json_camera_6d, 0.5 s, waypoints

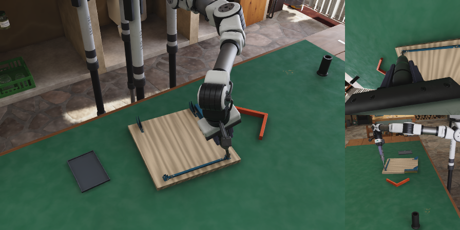R 154 67 1027, 24 50 83, -88 48 -3, 35. Base. Camera 896, 0 -74 -67
{"arm": {"position": [0.154, 0.067, 1.027], "rotation": [0.413, 0.720, -0.558, -0.878, 0.477, -0.033], "gripper": 0.035}, "base": [0.000, 0.000, 0.000]}

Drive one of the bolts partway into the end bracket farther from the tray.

{"arm": {"position": [0.152, 0.072, 1.028], "rotation": [0.415, 0.721, -0.556, -0.870, 0.493, -0.009], "gripper": 0.000}, "base": [0.000, 0.000, 0.000]}
